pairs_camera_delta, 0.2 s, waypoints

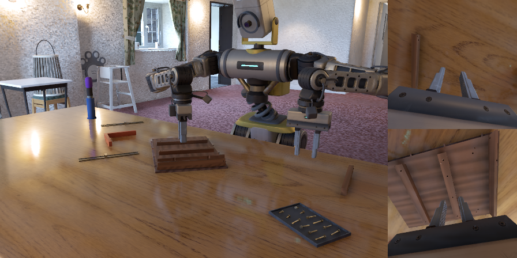R -38 28 1125, 0 97 26, 17 26 -95, 29. L 320 66 947, 0 97 26, -87 -13 48, 36. Base. Camera 1151, 0 -97 -26

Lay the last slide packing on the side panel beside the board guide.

R: position x=+0 y=+0 z=+0 | L: position x=+3 y=+1 z=-2
